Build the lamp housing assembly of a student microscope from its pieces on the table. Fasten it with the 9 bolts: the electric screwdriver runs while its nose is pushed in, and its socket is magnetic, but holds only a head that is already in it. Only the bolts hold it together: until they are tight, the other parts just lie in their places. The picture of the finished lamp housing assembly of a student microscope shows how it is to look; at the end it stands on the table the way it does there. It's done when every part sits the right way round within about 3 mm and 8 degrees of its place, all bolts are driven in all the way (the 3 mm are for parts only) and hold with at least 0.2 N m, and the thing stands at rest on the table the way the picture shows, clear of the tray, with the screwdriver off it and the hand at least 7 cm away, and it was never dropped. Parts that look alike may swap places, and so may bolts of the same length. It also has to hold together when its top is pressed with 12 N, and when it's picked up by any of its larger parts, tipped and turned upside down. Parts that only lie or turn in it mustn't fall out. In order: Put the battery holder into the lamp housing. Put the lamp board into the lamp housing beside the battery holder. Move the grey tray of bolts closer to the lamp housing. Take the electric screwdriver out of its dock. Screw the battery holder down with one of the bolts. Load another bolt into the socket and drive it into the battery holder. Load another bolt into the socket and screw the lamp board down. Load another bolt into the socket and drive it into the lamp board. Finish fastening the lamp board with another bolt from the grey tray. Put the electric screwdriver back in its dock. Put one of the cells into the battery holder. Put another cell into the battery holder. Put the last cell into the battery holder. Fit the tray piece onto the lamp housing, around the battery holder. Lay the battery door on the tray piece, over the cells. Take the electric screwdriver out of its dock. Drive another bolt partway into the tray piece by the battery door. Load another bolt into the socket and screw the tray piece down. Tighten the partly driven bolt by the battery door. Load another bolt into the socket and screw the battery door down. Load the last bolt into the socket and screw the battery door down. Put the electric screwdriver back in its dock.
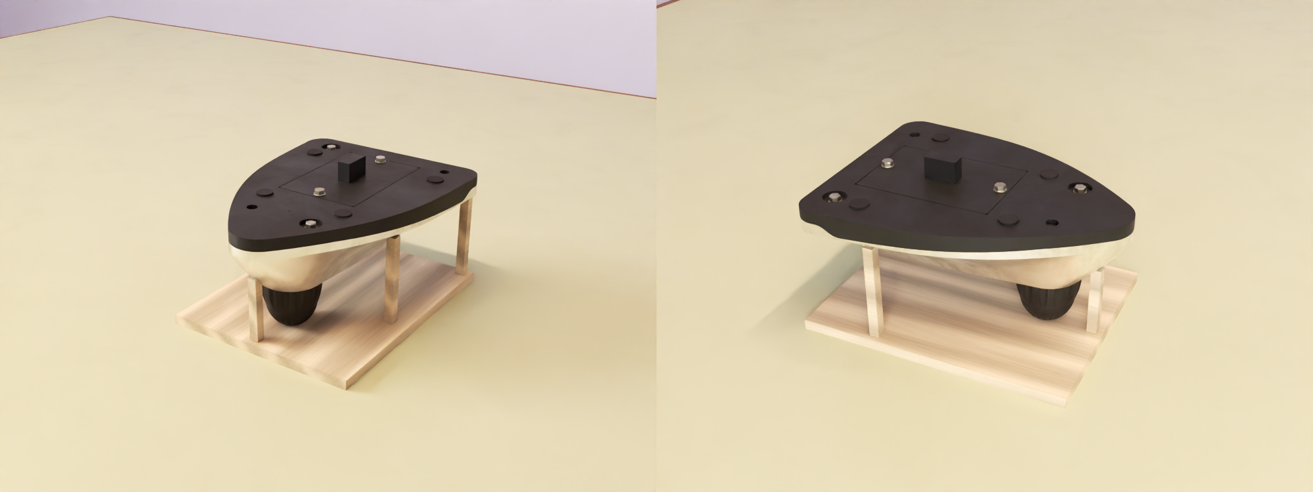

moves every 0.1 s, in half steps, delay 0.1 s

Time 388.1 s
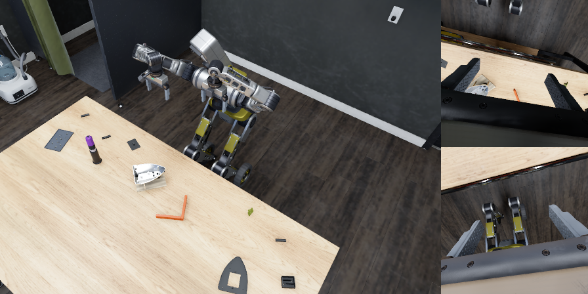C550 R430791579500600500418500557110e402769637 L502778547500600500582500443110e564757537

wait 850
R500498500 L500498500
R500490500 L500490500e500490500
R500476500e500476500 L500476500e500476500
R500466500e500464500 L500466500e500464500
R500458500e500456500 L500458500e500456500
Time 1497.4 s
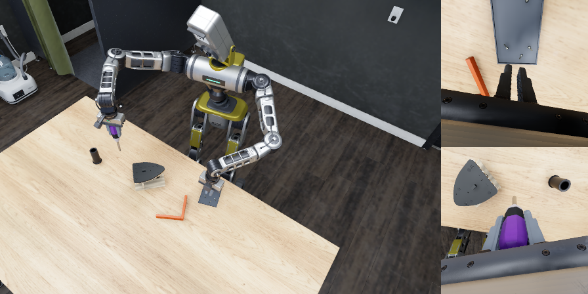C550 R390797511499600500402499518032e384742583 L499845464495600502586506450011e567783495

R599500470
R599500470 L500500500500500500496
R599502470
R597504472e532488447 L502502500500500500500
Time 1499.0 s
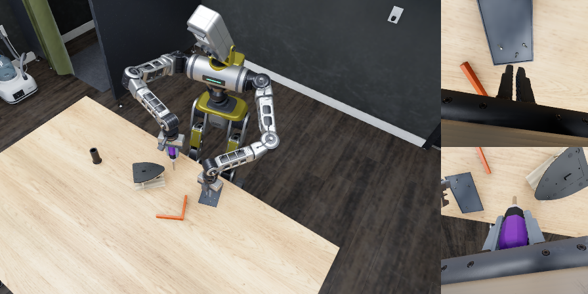C550 R456806491501600500402501518032e410740546 L500846464501600499583499444007e564782495

hold
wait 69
L500502500
L502510500
L502520500500502500500
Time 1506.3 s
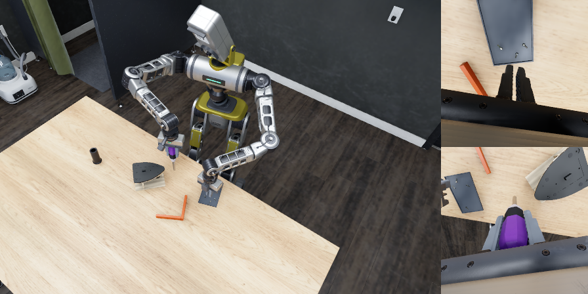C550 R456806492501600500402501518032e410740546 L500846464500600499583499444007e564782495

L504532502500506500500
L504542502500506500504
L506548502500506500500
L506546502500506502500
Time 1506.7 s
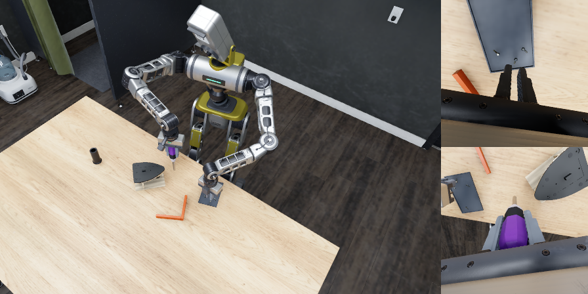C550 R456806492501600500402501518032e410740546 L501854464501600499581499441011e564785496

L504540502
L502530500500502500500
L500518500500502500500
L500508500
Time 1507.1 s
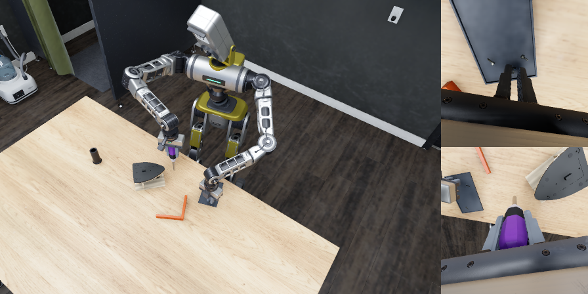C550 R456806492501600500402501518032e410740546 L502862464500600500579500439011e563789498

L502504500
L500504500
L500502500
hold
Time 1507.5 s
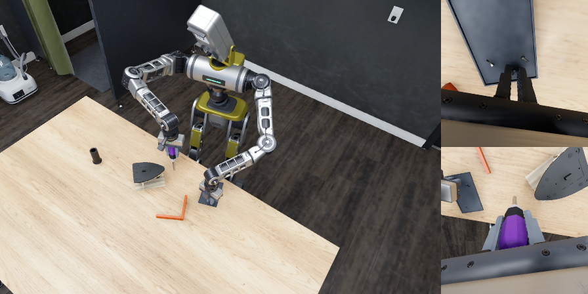C550 R456806492501600500402501518032e410740546 L501863464500600499579500438011e563789498

L500500502500500500497
hold
L502500500500500500497
hold
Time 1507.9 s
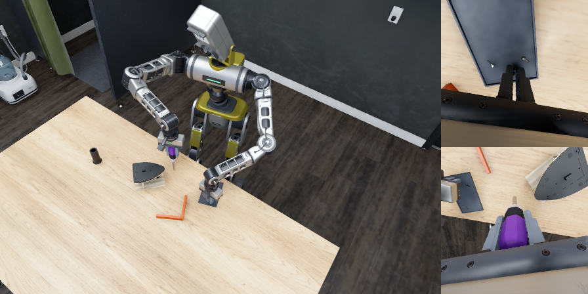C550 R456806492501600500402501518032e410740546 L501863464500600499579500438006e563789498

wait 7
L500500502
L500500504
L502500506
L502500508
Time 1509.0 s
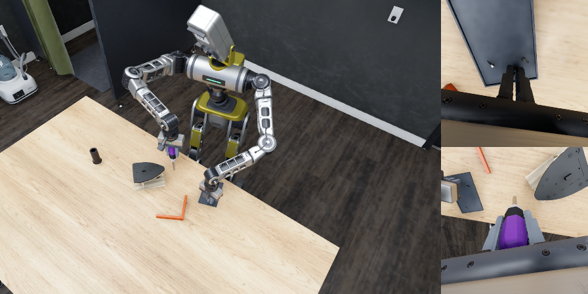C550 R456806492501600500402501518032e410740546 L502863465500600499579500438006e563790498

L502500508
L502500506
hold
L500500502500500500505
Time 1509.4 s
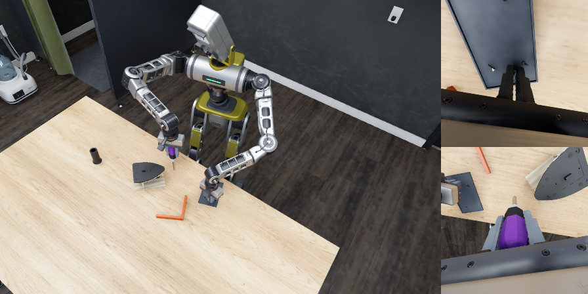C550 R456806492501600500402501518032e410740546 L502863466500600499579500438006e564790498

hold
hold
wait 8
L500496500
L500490500
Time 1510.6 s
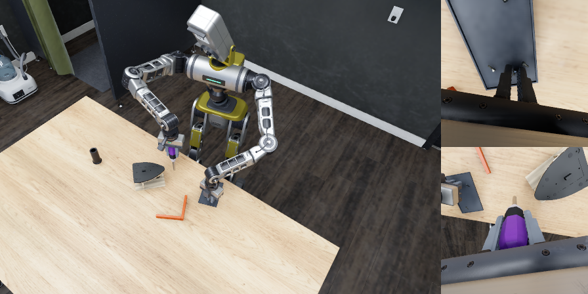C550 R456806492501600500402501518032e410740546 L502863466500600499579500438011e565790498

L498482498
L496474494500500500497
L494470492500500500508
L494472492
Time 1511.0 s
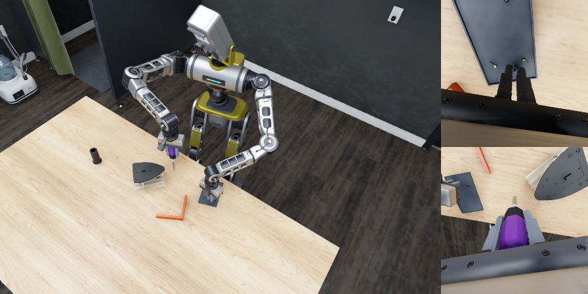C550 R456806492501600500402501518032e410740546 L502860466500600499579500438009e565788497

L496478494500500500497e496484492
L498486496
L498494498500500500506
hold
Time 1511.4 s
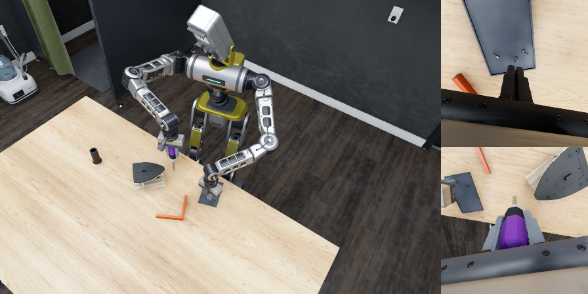C550 R456806492501600500402501518032e410740546 L501855464500600499579500438002e564785496

L500500500
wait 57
L500502500
L500510500500494500500
L502522500500490500500
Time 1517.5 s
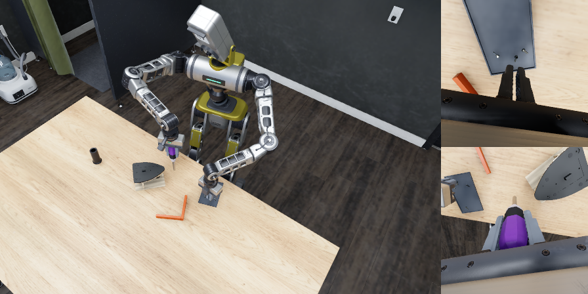C550 R456806492501600500402501518032e410740546 L501855464500600499579500438007e564785496

L502534498500486500500
L500536498500484500500
L500528500
L500516500500496500500
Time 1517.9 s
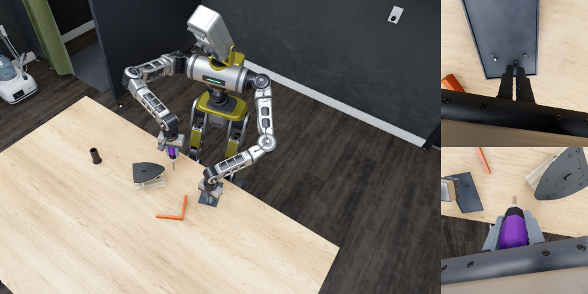C550 R456806492501600500402501518032e410740546 L501860464500600500584500445007e562789497

hold
L500502500
L500502500500500500497
hold
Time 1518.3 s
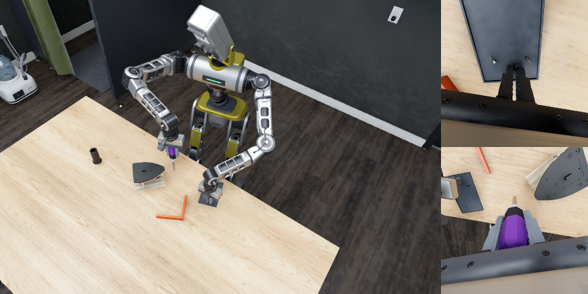C550 R456806492501600500402501518032e410740546 L501863464500600500586500448007e562790498

L502500500
hold
L502500500500500500497
L500500500
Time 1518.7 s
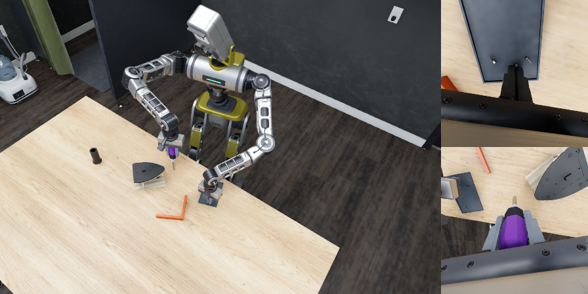C550 R456806492501600500402501518032e410740546 L501864464500600500586500448002e562790498

hold
L500500500500500500504
hold
hold
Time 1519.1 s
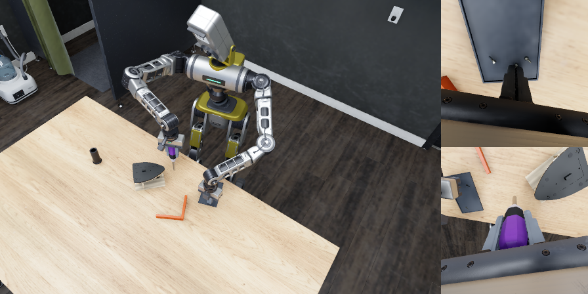C550 R456806492501600500402501518032e410740546 L501864464500600500586500448002e562790498

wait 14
L500498500500500500509
L500496500
L500490500
L500484500
L498478502500498502500
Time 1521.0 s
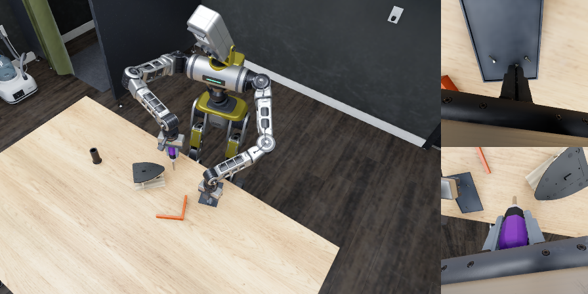C550 R456806492501600500402501518032e410740546 L501863464500600500586500448002e562789498

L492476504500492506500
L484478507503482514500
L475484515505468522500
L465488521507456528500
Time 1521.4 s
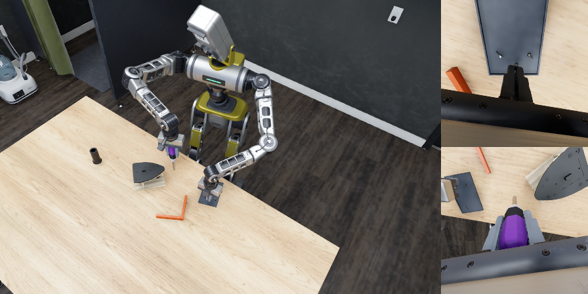C550 R456806492501600500402501518032e410740546 L500858465497600500588503452002e565788497

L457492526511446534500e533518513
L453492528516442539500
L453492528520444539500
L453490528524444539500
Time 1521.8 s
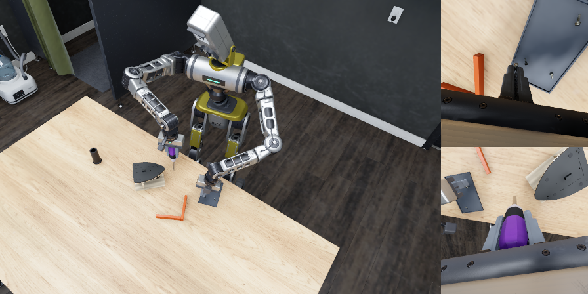C550 R456806492501600500402501518032e410740546 L490856470470595502595530493002e571793500

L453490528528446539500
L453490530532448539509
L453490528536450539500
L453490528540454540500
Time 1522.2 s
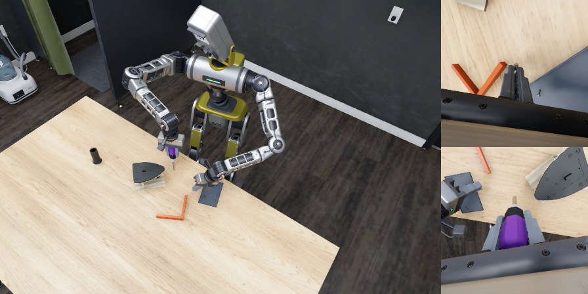C550 R456806492501600500402501518032e410740546 L479853476442582502576553538003e576800506

L455488530544458540500e507536534
L455486530546460538500
L457486528548464538500
L457488530552470540500
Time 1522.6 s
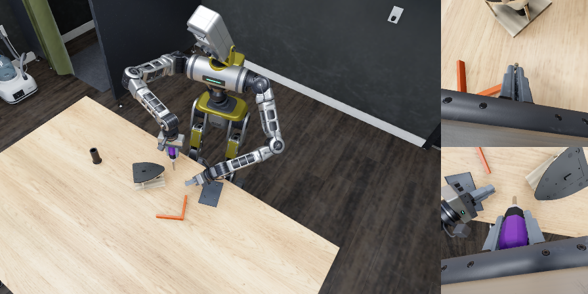C550 R456806492501600500402501518032e410740546 L469850483420560502540551576003e577809514

L457488528554472540500
L459488526554476536500
L465488523549482532500
L473488519539488526500
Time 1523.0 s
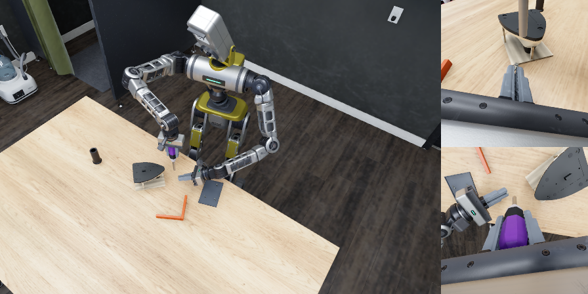C550 R456806492501600500402501518032e410740546 L460848489406533502509522597003e573818524

L483492515525492519500
L490496508514496511500
hold
hold
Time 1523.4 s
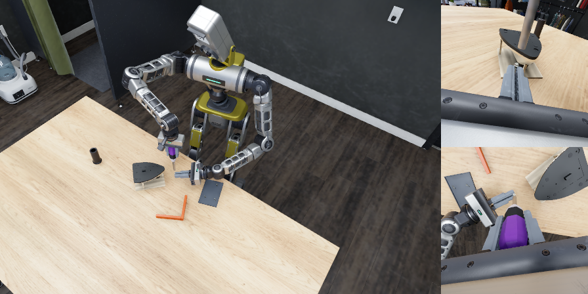C550 R456806492501600500402501518032e410740546 L456846492402518501501502600003e568824532

L500500500
hold
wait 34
R500502500
R500512500
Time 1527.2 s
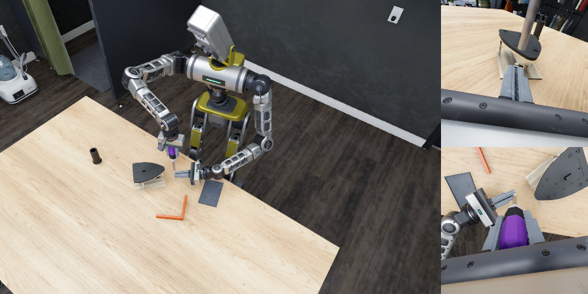C550 R456806492501600500402501518032e410740546 L455846492402517501501501600003e568824532

R500520498
R500526498
R498526500
R498522502
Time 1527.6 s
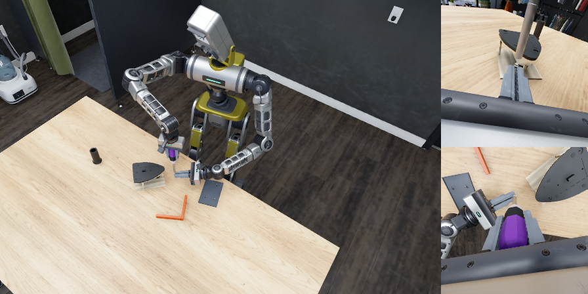C550 R456811491501600500402501518032e410743546 L455846492402517501501501600003e568824532

R500516502
R500514500 L500496500
R500512500
L498492500500500506500
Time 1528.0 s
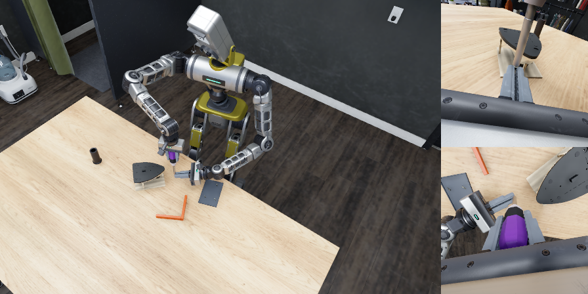C550 R455814491501600500402501518032e410745545 L456847492402518501501501600003e568824531

L498490500501500512500
L496492502501500522500
L496494502501500524500
L498496502501500520500
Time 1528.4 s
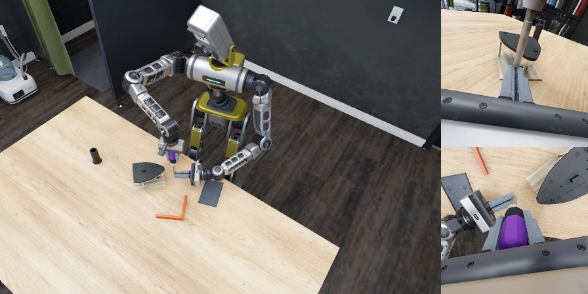C550 R455815491501600500402501518032e410745545 L455846492401511501501500600003e565826535

L498496500501500514500
hold
hold
L500496500498500502500
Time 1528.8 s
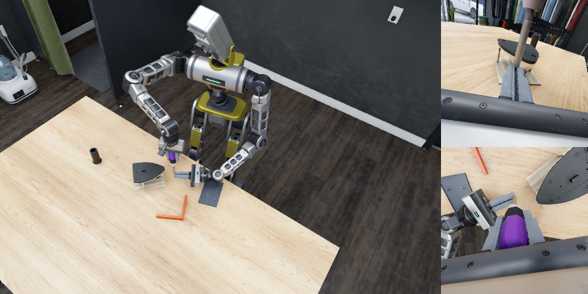C550 R455815491500600500402500518032e410745545 L455846492400501501501500600003e561827538

R500502500
R500500500
R500500500
Re500494500
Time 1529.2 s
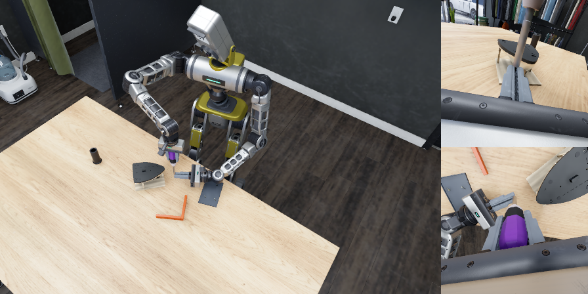C550 R455814491501600500402501518032e410745545 L455846492400501501501500600003e561827539

hold
hold
L500498502
hold
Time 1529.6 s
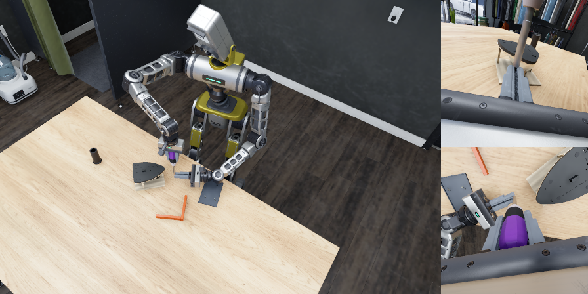C550 R455814491501600500402501518032e410744545 L455846492400501501501500600002e561827539

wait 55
L500498500500500502514
L500498500500500502507
hold
L502504500500500500497
